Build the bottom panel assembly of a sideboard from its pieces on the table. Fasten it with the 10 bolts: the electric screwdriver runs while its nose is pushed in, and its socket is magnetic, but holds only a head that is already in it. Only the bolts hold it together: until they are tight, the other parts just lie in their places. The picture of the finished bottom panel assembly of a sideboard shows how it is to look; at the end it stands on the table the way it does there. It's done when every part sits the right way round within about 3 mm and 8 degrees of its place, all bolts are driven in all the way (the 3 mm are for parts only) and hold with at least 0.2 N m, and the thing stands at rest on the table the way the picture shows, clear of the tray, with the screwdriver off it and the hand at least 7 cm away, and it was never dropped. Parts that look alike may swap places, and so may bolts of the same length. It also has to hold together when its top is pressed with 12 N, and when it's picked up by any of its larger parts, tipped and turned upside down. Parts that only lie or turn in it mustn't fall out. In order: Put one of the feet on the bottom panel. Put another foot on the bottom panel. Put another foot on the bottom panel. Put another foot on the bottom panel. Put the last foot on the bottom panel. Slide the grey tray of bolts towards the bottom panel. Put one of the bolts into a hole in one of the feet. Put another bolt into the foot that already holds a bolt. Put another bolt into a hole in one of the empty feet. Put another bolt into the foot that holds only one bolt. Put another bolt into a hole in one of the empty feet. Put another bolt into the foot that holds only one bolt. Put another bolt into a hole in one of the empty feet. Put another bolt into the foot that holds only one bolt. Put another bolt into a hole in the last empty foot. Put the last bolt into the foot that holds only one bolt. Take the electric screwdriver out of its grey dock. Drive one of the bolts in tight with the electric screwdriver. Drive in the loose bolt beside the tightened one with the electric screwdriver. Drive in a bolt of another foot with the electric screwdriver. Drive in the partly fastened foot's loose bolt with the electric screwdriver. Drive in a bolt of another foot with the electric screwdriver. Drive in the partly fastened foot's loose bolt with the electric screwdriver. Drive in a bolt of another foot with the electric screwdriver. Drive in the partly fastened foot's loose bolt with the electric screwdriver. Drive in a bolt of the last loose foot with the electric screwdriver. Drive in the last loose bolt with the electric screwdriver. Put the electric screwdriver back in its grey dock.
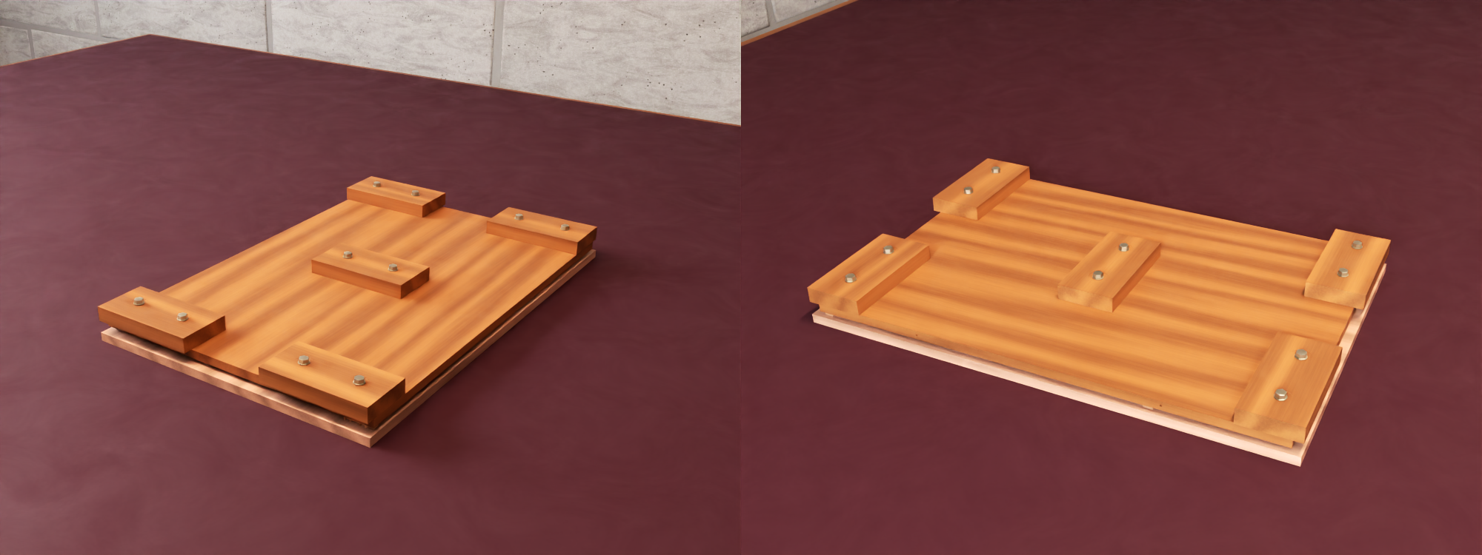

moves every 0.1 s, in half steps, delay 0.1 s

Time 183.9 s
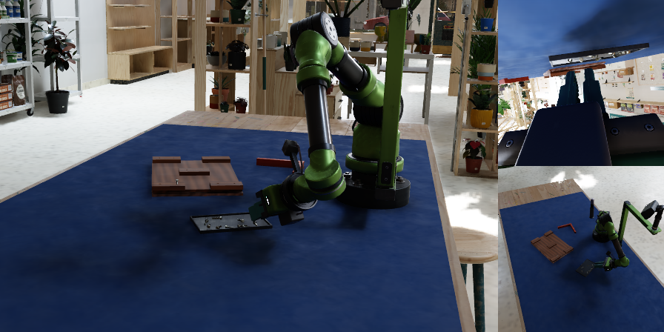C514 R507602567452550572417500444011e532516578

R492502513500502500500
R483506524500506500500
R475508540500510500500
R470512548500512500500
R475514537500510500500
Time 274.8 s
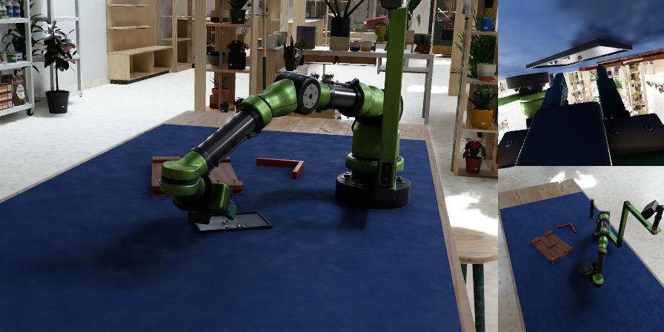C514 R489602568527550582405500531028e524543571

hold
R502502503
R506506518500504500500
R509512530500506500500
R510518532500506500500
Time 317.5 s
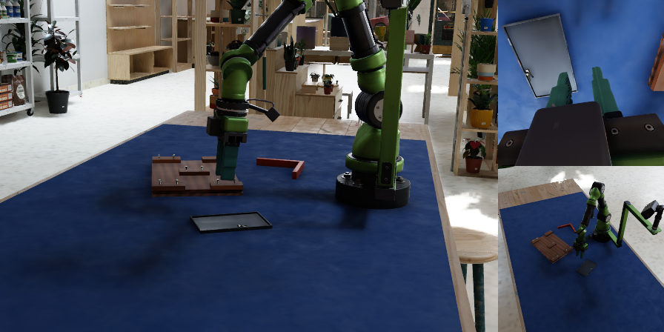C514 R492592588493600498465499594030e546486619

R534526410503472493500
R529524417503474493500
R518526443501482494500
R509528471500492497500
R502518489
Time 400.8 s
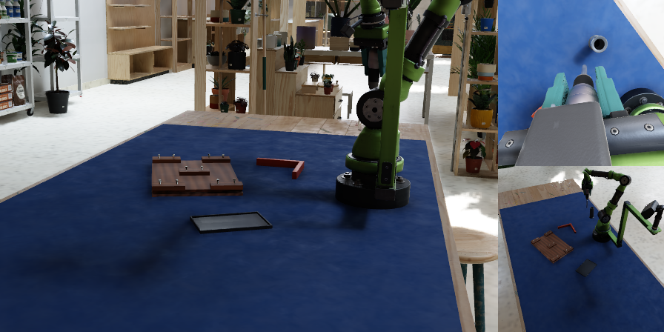C514 R583546700518596520575500434038e611488622

R426494506501464502500
R426496506501464502500
R424498507500464500500
R424500507500464500500e484492533
R426502506500464500500
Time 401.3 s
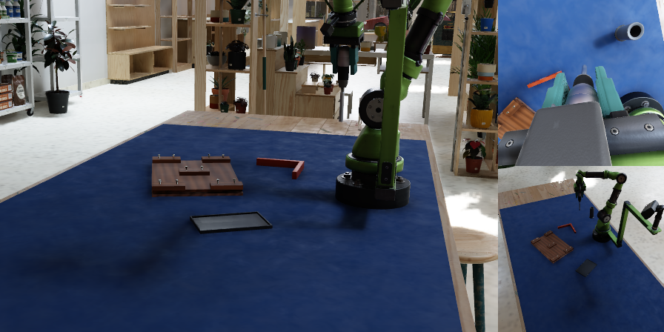C514 R561545702510596525593500464038e607486629

R427504505498464501500
R426506506500464503500
R424508507501464502500
R423510506500464500500e460488526
R423512506500464500500
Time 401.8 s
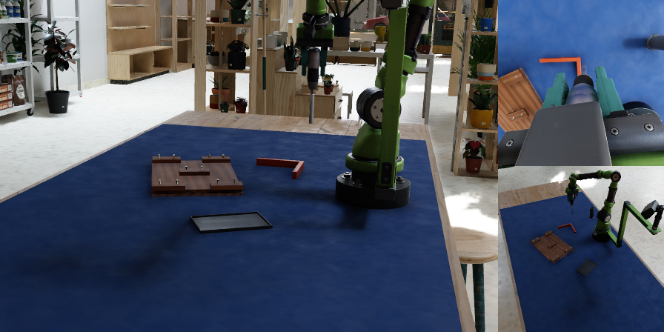C514 R540548703501597526600500498038e597483636

R424512507501464502500
R424514507501466502500
R425516505500464500500
R429518504500464500500
R432520504500466500500
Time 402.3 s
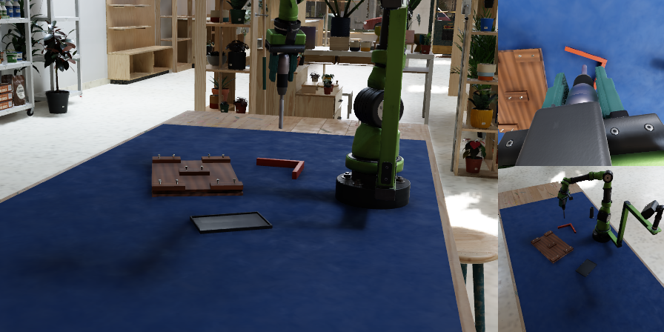C514 R519552704492597524595500532038e578480637

R430518506501468502500
R427520508501466502500
R425526509500464500500
R424530507500464500500
R426532504501466502500
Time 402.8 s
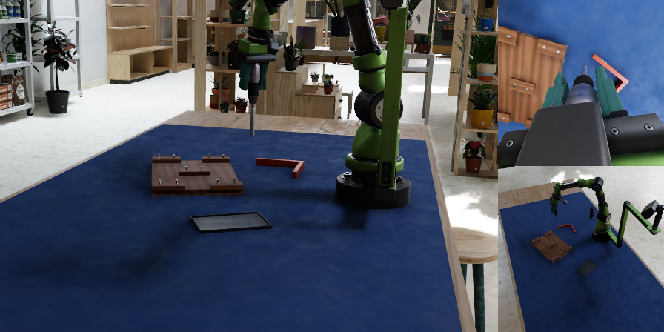C514 R499559704484597520579500562038e549484630

R429532504501466502500
R446530504500472500500
R468526503500484500500
R484516502500492500500
hold
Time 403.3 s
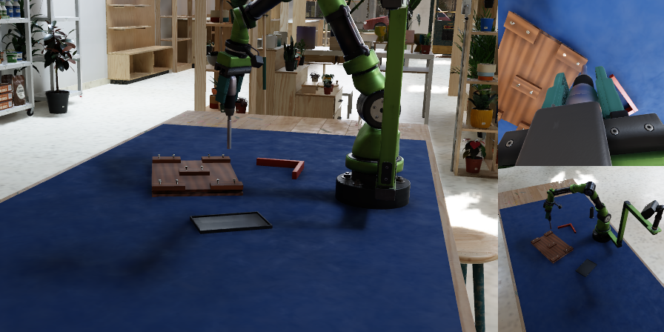C514 R486567705480597517564500577038e539488633

hold
R501498502
hold
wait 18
R499500498
R491504494
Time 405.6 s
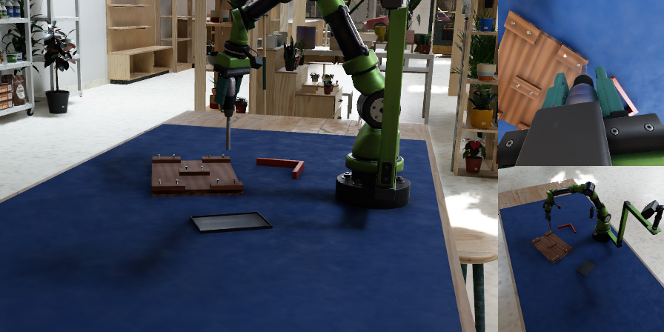C514 R486567705480597517564500577038e538489633

R483508490
R484508492
R491506494
R495506496
R499508498
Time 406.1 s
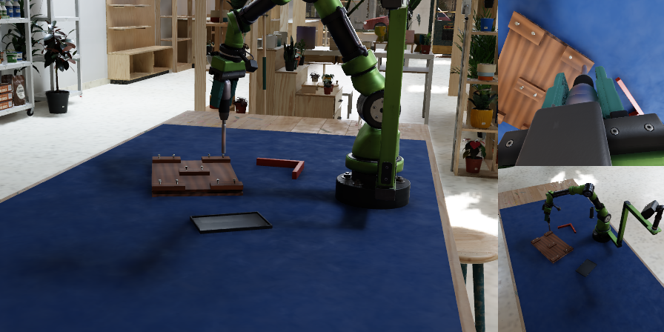C514 R483570703480597517564500577038e536490633

R500506500
R500502503
R498504501
R498502501
R500504500
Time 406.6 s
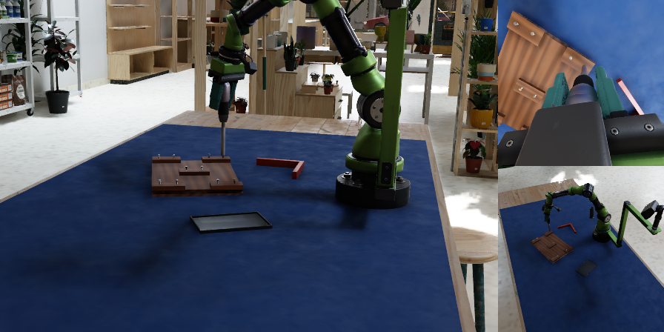C514 R482571703481597517564500577038e536490633

R500506500
R500508500
hold
hold
R500506500
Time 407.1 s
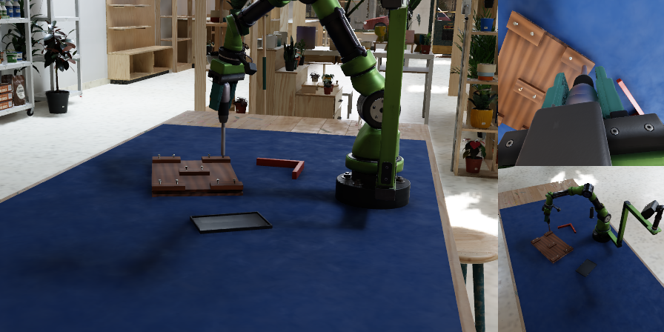C514 R482571703481597517564500577038e536490633

hold
hold
Re526488523
hold
hold
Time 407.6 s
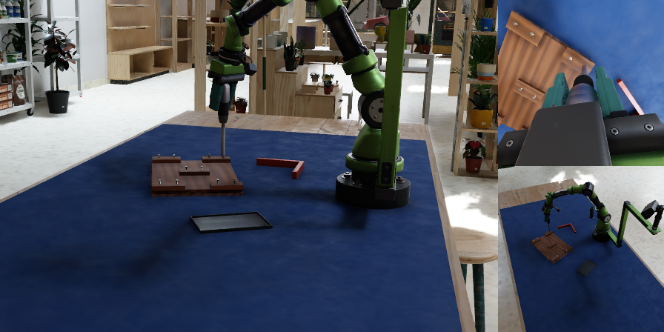C514 R482571703481597517564500577038e538489635

hold
hold
hold
hold
hold
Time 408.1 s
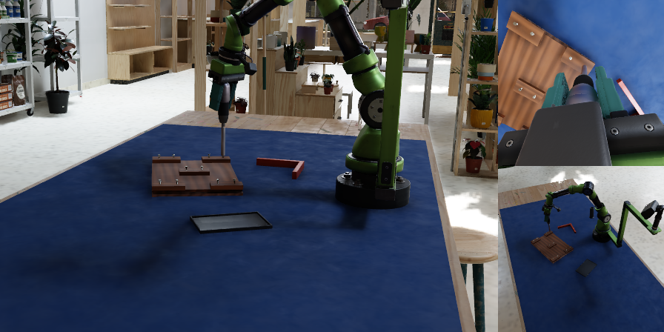C514 R482571703480597517564500577038e539489636

hold
hold
hold
hold
hold
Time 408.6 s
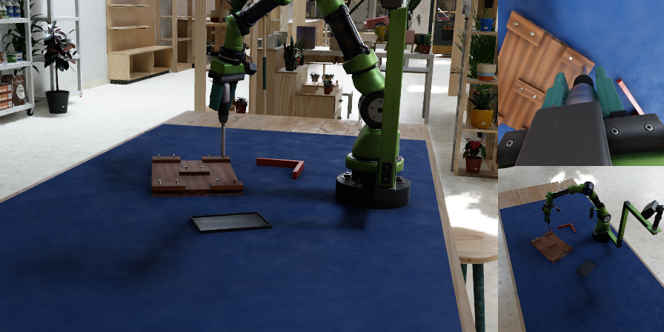C514 R482571703480597517564500577038e539489636

hold
hold
hold
hold
hold
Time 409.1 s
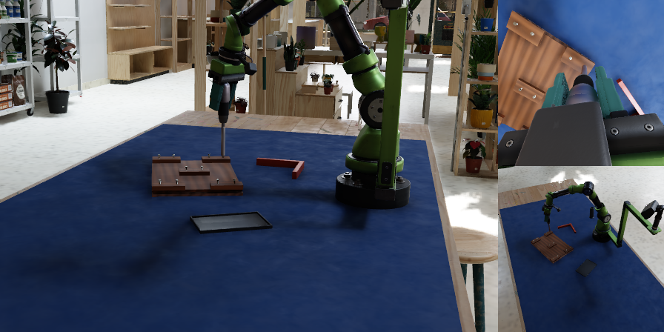C514 R482571703480597517564500577038e539489636

R500508500
R500510500
hold
R500510500
hold
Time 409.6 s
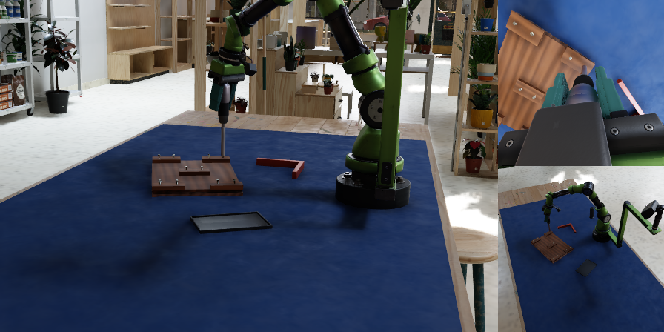C514 R482572703480597516564500577038e539489636

R500510500
hold
R499510498
R499512498
hold
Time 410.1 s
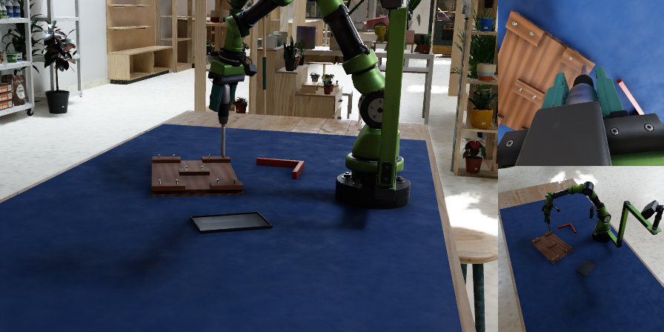C514 R482572703481597517564500577038e538489636

hold
hold
hold
hold
hold
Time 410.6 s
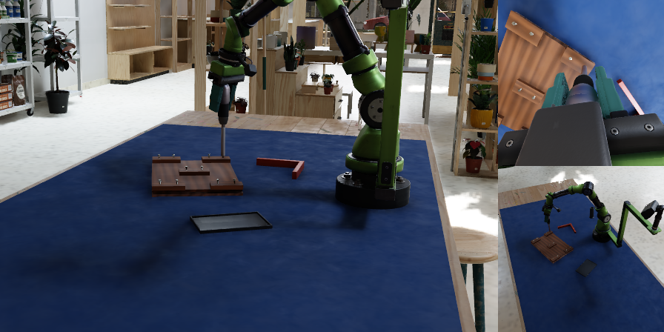C514 R482572703481597517564500577038e538489636

R500512500
hold
hold
hold
hold
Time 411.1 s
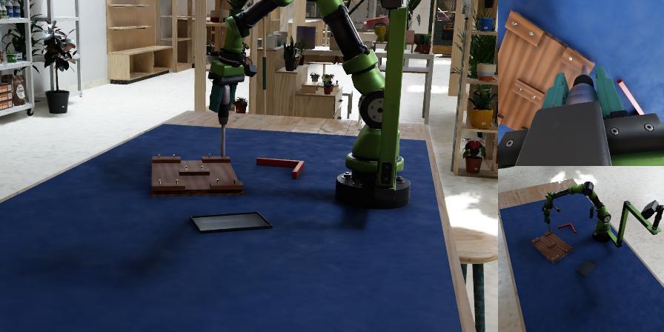C514 R482572703481597516564500577038e538489636

hold
hold
hold
hold
hold
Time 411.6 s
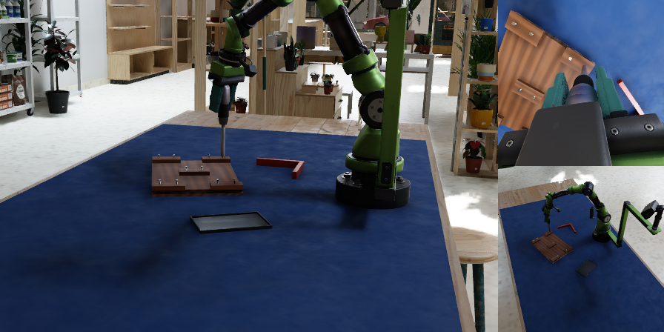C514 R482572703481597516564500577038e538489636

hold
R500512500
hold
hold
hold
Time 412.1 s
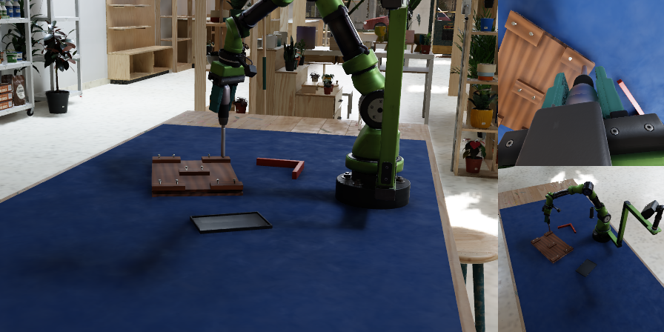C514 R482573703480597516564500577038e538489637

hold
hold
hold
hold
hold
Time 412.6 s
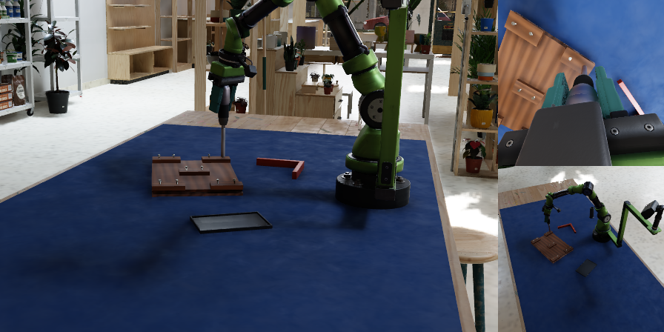C514 R482573703480597516564500577038e538489637

hold
hold
R499512498
hold
hold
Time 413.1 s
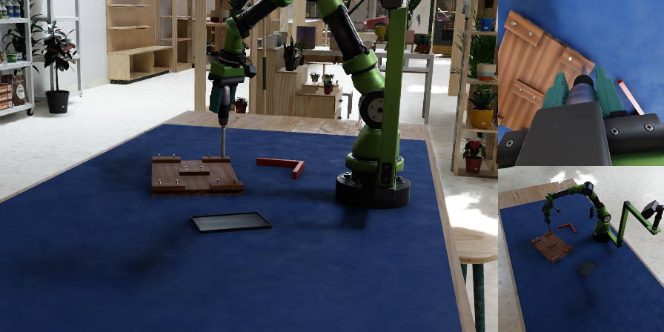C514 R482573703481597517564500577038e538489636

hold
hold
hold
hold
hold
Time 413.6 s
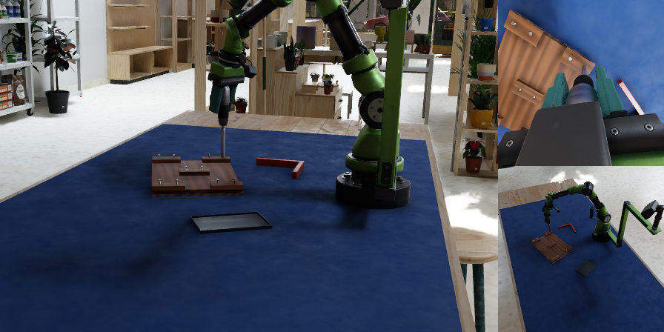C514 R482573703481597517564500577038e538489636

hold
hold
hold
R502512499
hold
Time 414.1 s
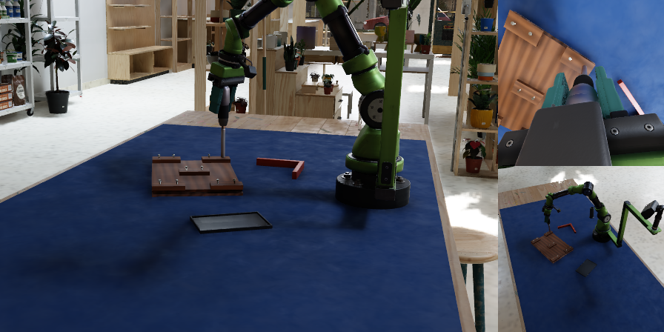C514 R482573703480597517564500577038e538489637

hold
R499510498
hold
R500512500
hold
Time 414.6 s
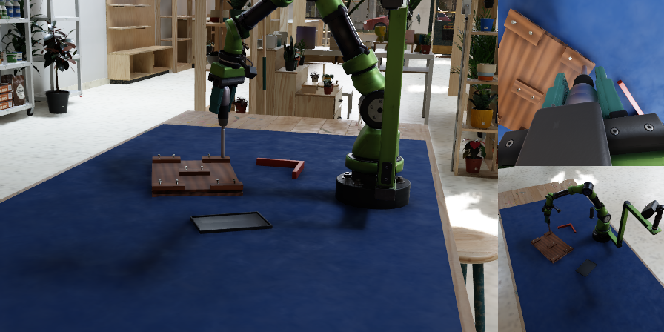C514 R482573703480597516563500578038e538489637

R500510500
hold
hold
hold
R500512500
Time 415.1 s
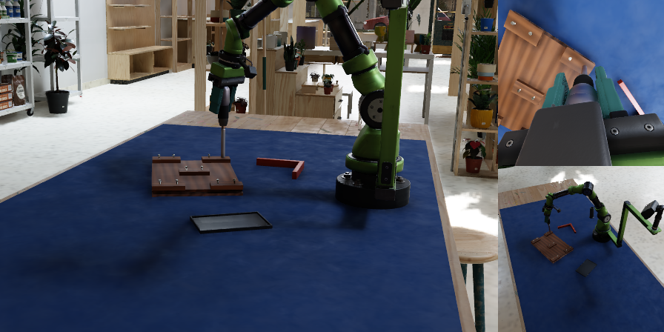C514 R482573703480597516564500577038e538489637

hold
hold
hold
hold
hold
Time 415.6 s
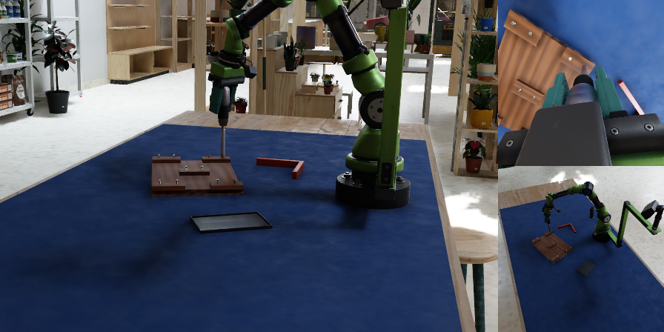C514 R482573703480597516564500577038e538489637

hold
Re550486553
hold
hold
hold
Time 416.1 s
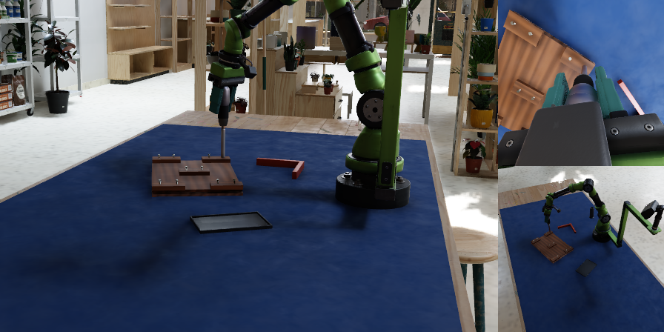C514 R482573703481597517564500577038e544487642

hold
hold
hold
hold
hold
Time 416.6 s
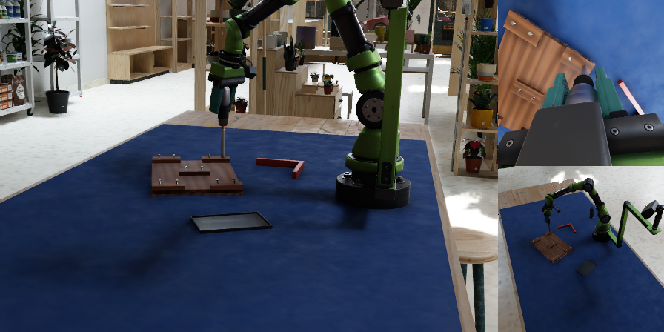C514 R482573703481597516564500577038e544487643

hold
hold
hold
hold
hold
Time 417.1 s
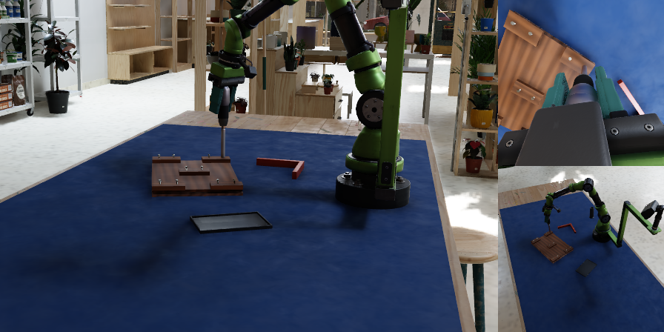C514 R482573703481597516564500577038e544487643

hold
hold
hold
hold
hold
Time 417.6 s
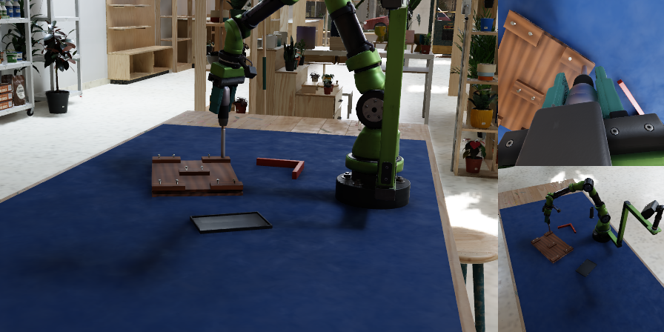C514 R482573703481597516564500577038e544487643

hold
hold
hold
hold
hold
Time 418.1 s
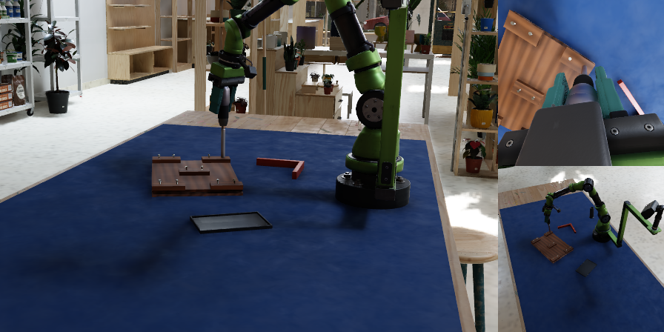C514 R482573703481597516564500577038e544487643

hold
hold
hold
hold
hold
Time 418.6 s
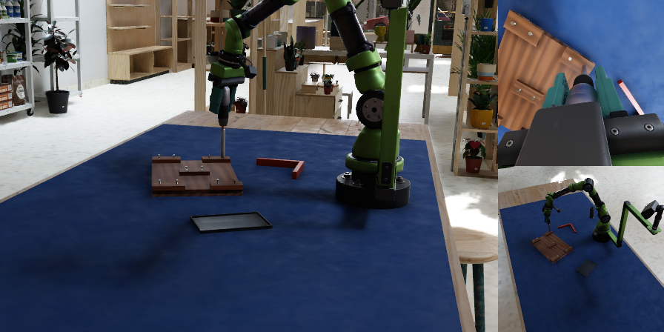C514 R482573703481597516564500577038e544487643

hold
hold
hold
hold
hold
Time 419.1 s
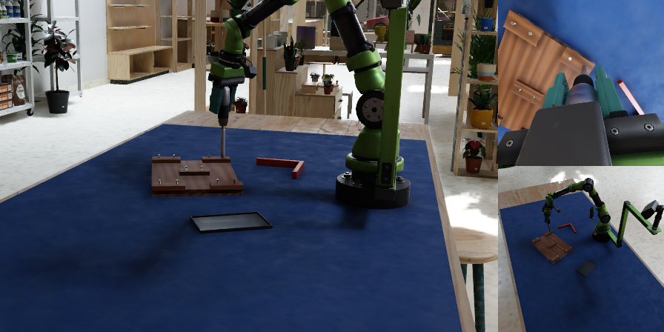C514 R482573703481597516564500577038e544487643

hold
hold
hold
hold
hold
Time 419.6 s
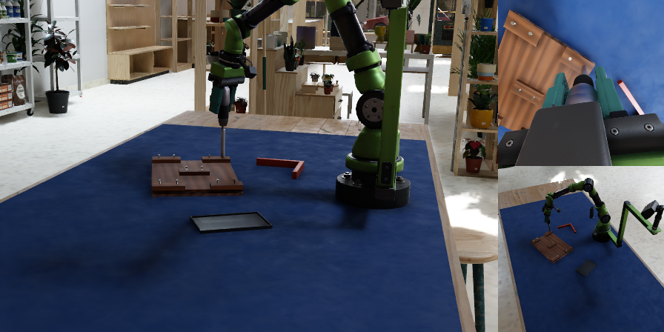C514 R482573703480597516564500577038e544487643

hold
hold
hold
R500508500
R502500499
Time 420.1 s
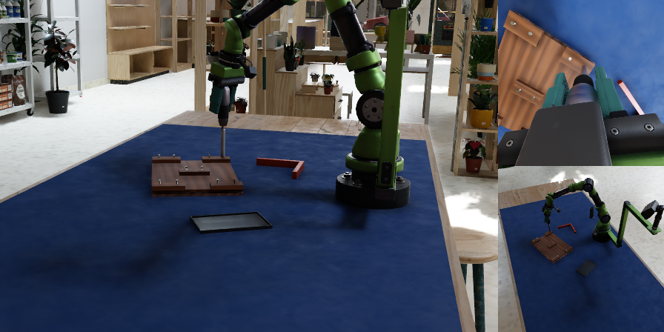C514 R482573703480597516564500577038e544487643

R499496496503500498500
R490500485512500489500
R481504477520500483500
R477506475522500479500
R477508475522500479500
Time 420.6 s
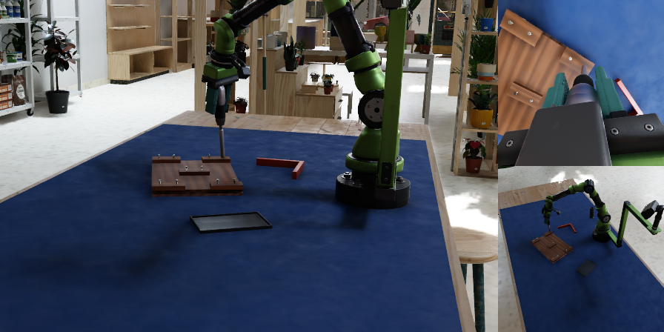C514 R479573699491595530563482576038e541488638

R477510475523500481500
R479512474523500481500
R480514475523498481500
R482510478520498483500
R490496490
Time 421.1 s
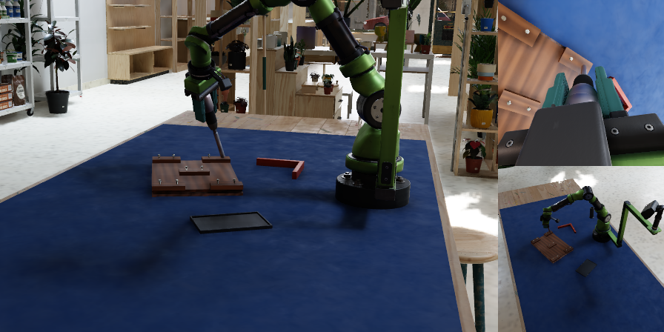C514 R473575692508586551556454569038e530493628

R496482498
R501474504495500503500
R503474510491498509500
R504478519483498514500
R506480525477496519500
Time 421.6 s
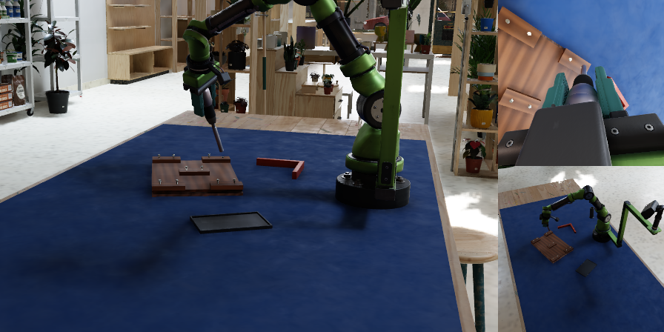C514 R474570694503589545558462572038e534491631

R507482530474494521500
R507486530474494521500
R504490529474496521500
R504494527477496519500
R505496521483496514500
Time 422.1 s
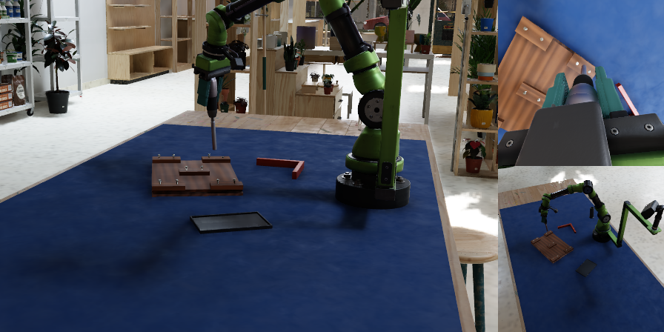C514 R475567701485596522559491580038e540488640

R502498513489498508500
hold
hold
hold
hold
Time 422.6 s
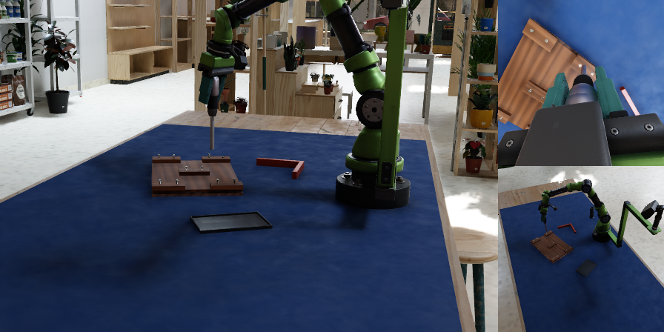C514 R475567703479597515558499581038e542489644

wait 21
R498502497
R491506494
R490508493
R493506493
R497508495
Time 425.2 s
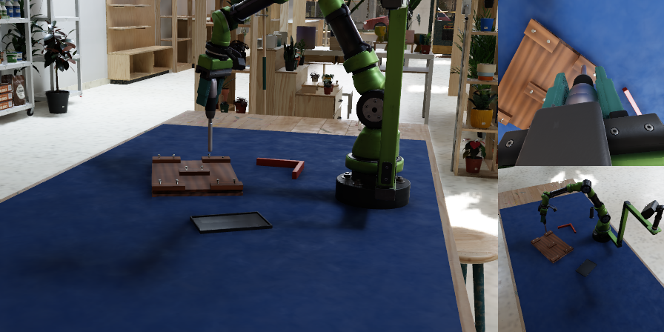C514 R473569702479597516558499581038e540489644

R499508498
R500506500
R500502500
R499502498
hold
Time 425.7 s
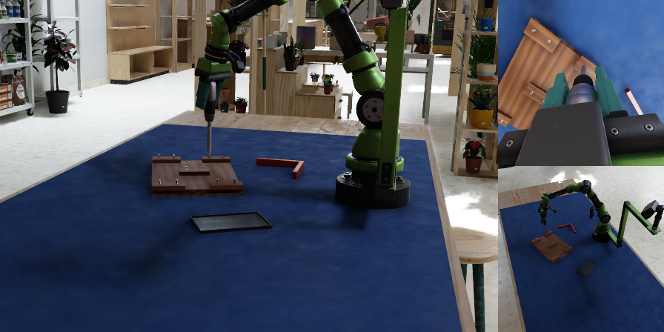C514 R473570702479597515558500581038e540489644

R500502500
R500502500
R502504499
R502506499
hold
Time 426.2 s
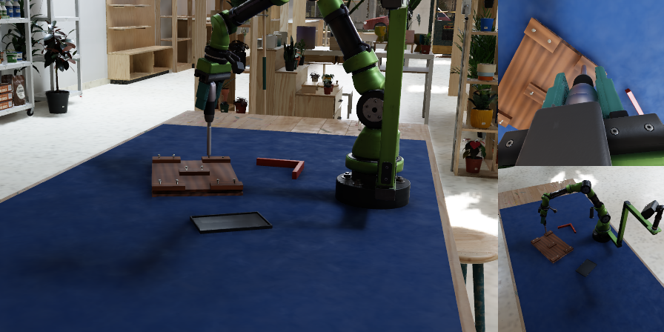C514 R473571702479597515558500581038e540489644

R500506500
hold
hold
hold
hold
hold
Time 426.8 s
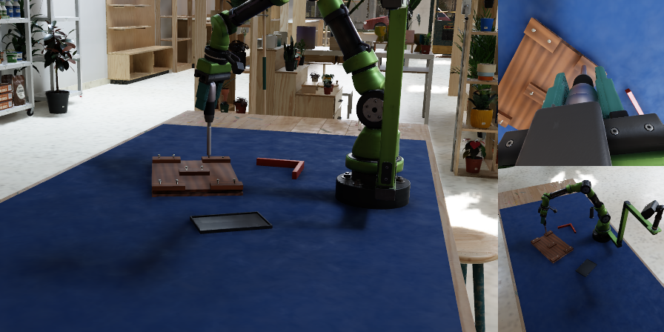C514 R473571702479597515558500581038e540489644

hold
hold
hold
hold
hold
